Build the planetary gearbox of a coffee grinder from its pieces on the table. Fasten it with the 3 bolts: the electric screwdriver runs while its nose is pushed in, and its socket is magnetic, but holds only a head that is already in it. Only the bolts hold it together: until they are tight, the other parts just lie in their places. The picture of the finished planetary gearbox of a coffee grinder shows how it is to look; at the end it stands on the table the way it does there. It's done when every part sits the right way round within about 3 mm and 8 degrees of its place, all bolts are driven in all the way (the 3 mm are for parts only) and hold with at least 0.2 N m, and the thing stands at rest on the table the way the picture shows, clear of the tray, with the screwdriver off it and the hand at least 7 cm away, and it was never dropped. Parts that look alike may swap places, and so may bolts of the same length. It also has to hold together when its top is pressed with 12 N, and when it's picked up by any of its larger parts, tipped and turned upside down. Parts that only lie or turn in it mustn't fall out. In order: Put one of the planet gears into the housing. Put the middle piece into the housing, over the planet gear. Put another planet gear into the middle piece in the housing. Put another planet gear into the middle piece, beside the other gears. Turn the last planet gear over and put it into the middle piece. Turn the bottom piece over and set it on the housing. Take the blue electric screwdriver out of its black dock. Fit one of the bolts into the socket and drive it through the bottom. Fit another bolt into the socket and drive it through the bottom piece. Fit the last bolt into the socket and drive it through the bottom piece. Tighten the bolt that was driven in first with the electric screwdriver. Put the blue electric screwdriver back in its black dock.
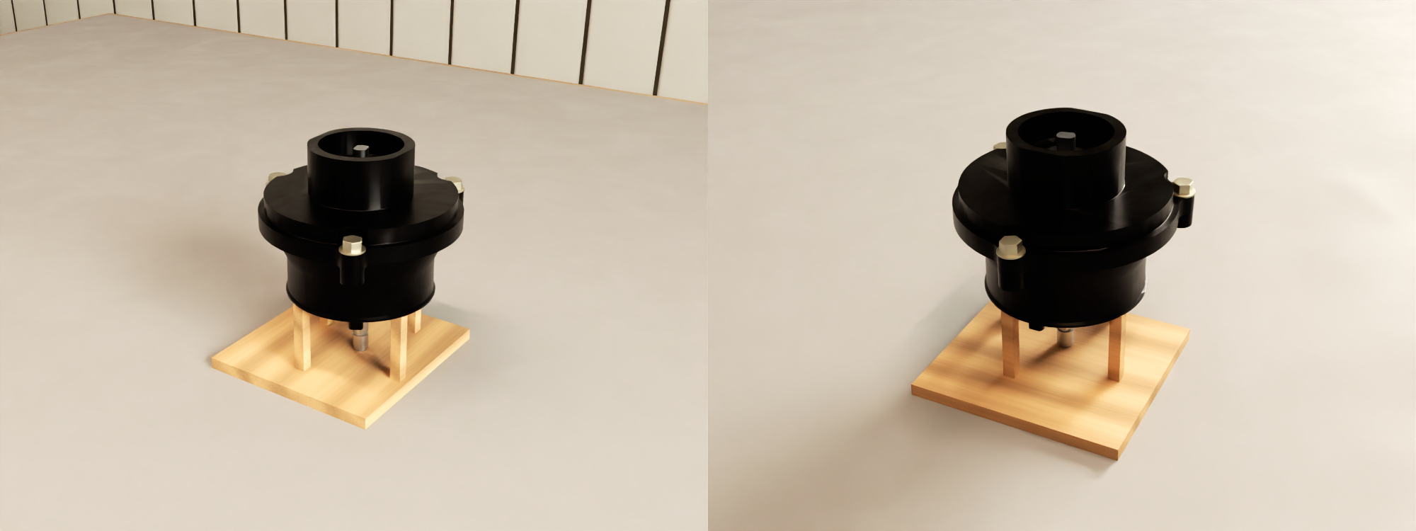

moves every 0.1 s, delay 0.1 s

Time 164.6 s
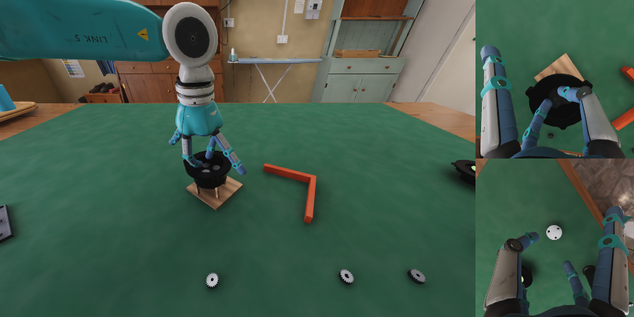C536 R660548283500600500400500491053t500460627i589500615m500526626r414500617e648450227 L483554321497600506550496586017t500515623i593500611m500485623r405500610e420493285 E497535

R500497500t500483496i508500493m500531498r493500495 L500496500
R499497500t500479496m500537498 L500493500
R499498500t500506498i503500497m500506498r493500494 L498490498
R499500499t500502499i503500497m500504498 L495487493
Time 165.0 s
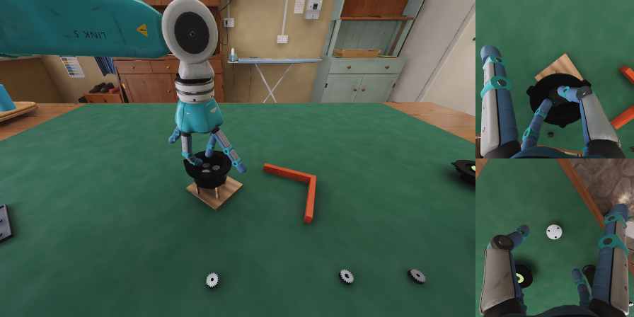C536 R660548283500600500400500491101t500441624i593500611m500556625r408500612e648450227 L483552321497600506550496586017t500515623i593500611m500485623r405500610e420493286 E497535

R500502499t500505500 L488486486500499500500
R500503498t500500499i502500498m500501499 L480489479499499499500
R500503498t500506500i504500497m500493500 L474492473499499499500
R500502499t500502500m500494501 L469494470499498500500
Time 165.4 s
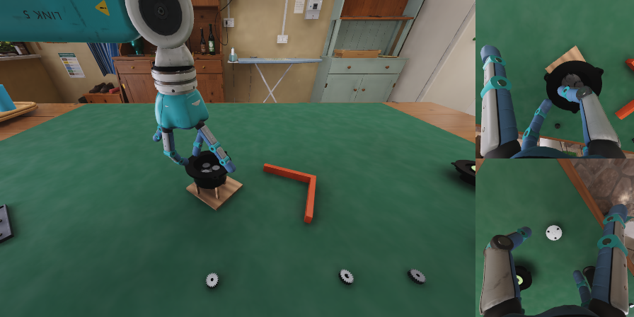C536 R660549283500600500400500491093t500447623i592500612m500554623r404500609e648451228 L477548314498600506549496587017t500515623i593500611m500485623r405500610e413491284 E497535

R501504499t500513500i502500498m500479499r503500503 L466495468498498500500
R501506498t500526495i499500501m500463490r505500504 L464494465498499499500
R500509498t500528494i496500504m500462488r505500504 L464494465498499499500
R500512498t500536484i495500504m500457475r505500504 L465494467498498500500
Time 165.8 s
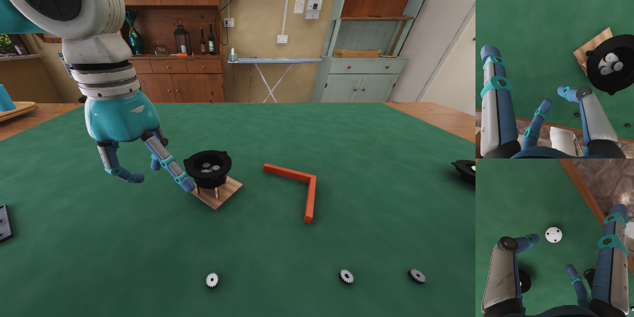C536 R660552282500600500400500491046t500467622i592500612m500527620r407500611e648452229 L462546299499600504547497588017t500515623i593500611m500485623r405500610e395491277 E497535

R501513499t500523490i494500505m500475487r505500504 L467495469498498500500
R502511499t500489506i506500495m500521511r495500496 L468495470498499499500
R501507499t500480511i505500496m500528516 L470496470498499499500
Rm500528513 L472496469
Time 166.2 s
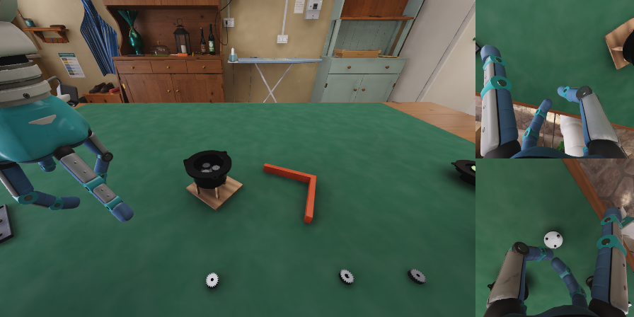C536 R660558282500600499400500491014t500482618i590500614m500510615r408500612e648454232 L447544285500600502545498589017t500515623i593500611m500485623r405500610e379488266 E497535

Ri504500496 L478497474499499500500
Rm500506502 L486499484499499500500
Rt500499500 L493500493
L498500497
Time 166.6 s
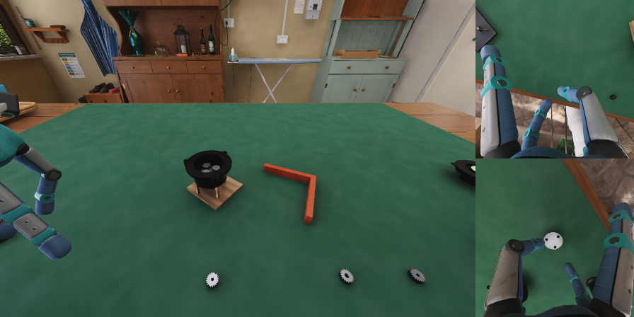C536 R661558282500600500400500491046t500470623i595500610m500530623r404500609e648454232 L439544276500600501544499590017t500515623i593500611m500485623r405500610e370485255 E497535

hold
hold
L500498500
hold
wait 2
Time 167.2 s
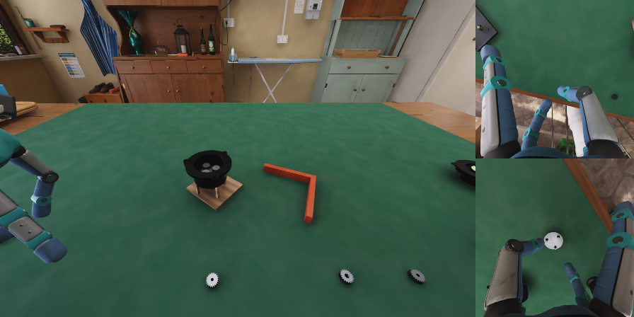C536 R660558282500600500400500491047t500470623i596500608m500530623r404500609e648454232 L439544276500600500544500590017t500515623i593500611m500485623r405500610e369485255 E497535

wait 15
R500502500
R501507500
R502513500500500501500
R502519500
R501518501500499500500
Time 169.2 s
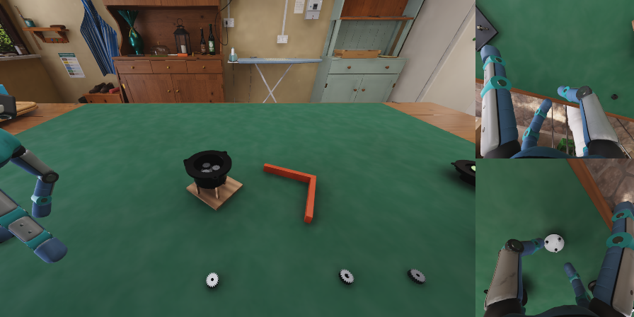C536 R661562282500600500400500491047t500470623i596500608m500530623r404500609e648456235 L439544276500600500544500590017t500515623i593500611m500485623r405500610e369485255 E497535

R500513500
R500508499
R499504499
R500501499
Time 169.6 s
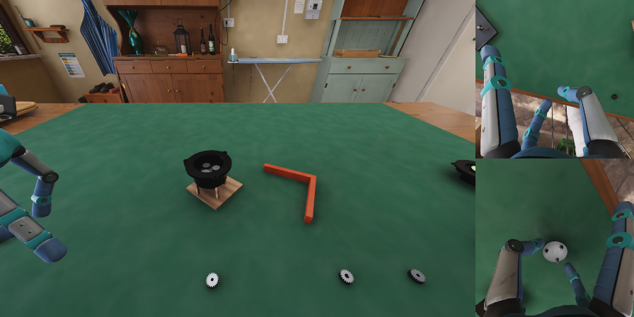C536 R661569283500600499400500491047t500470623i596500608m500530623r404500609e648460238 L439544276500600500544500590017t500515623i593500611m500485623r405500610e369485255 E497535

hold
R500498500
hold
hold
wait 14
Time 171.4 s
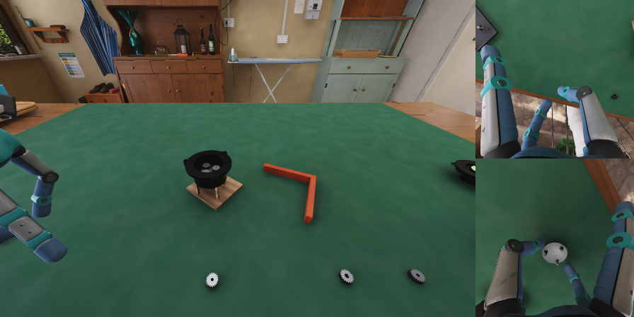C536 R661570283500600500400500491047t500470623i596500608m500530623r404500609e648460239 L439544276500600500544500590017t500515623i593500611m500485623r405500610e369485255 E497535

hold
hold
R500499499
R500500499
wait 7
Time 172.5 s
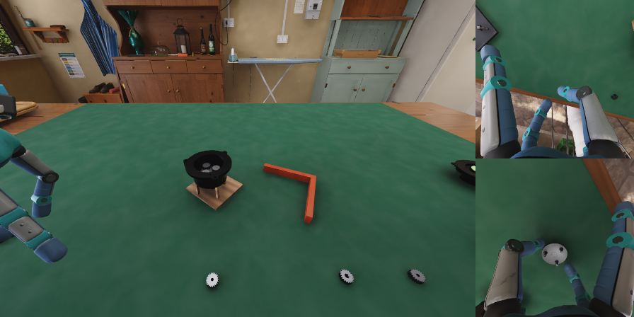C536 R661570283500600500400500491047t500470623i596500608m500530623r404500609e648461239 L439544276500600500544500590017t500515623i593500611m500485623r405500610e369485255 E497535

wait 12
Rt500505500m500495500
hold
Rt500505500m500495500
Rt500505500m500495500
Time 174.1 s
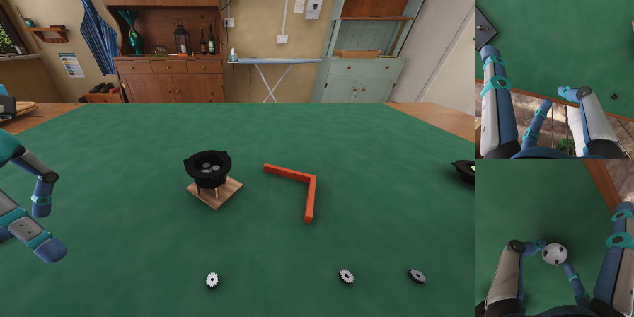C536 R661570283500600500400500491041t500473623i596500608m500528623r404500609e648461239 L439544276500600500544500590017t500515623i593500611m500485623r405500610e369485255 E497535

Rt500505500m500495500
Rt500500499m500495500
Rt500503499m500496499
Rt500507497i499500502m500491496r501500501
